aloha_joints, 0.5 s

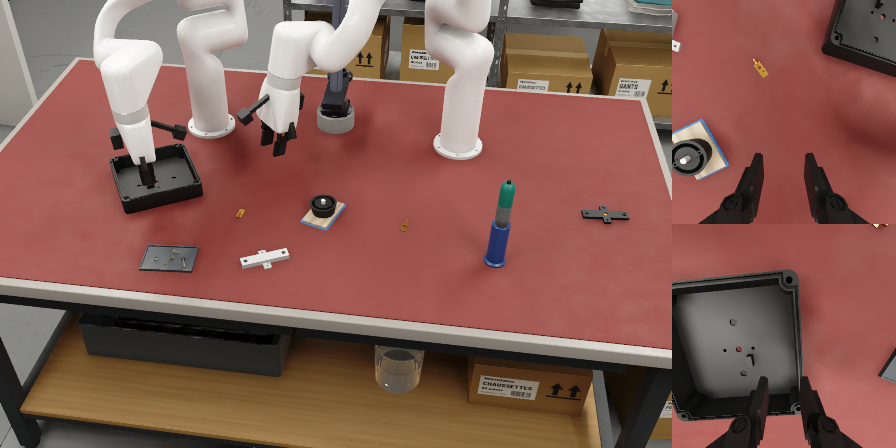R joints 35 -12 -45 151 -11 41 -117, 401 -380 854, -3 4 -100, 90 44 -1, 32. L joints 41 5 21 132 -4 32 21, 297 -102 892, 10 -17 -98, -69 -73 6, 42. Camera 1718 254 1869, -76 -11 -64, -15 99 0
[0.712, 0.094, 0.358, 2.299, -0.067, 0.558, 0.366, 0.47, 0.612, -0.216, -0.793, 2.632, -0.184, 0.709, -2.044, 0.36]

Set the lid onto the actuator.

[0.610, -0.150, 0.264, 2.557, 0.124, 0.575, -0.099, 0.47, 0.654, -0.192, -0.730, 2.659, -0.205, 0.638, -2.011, 0.36]
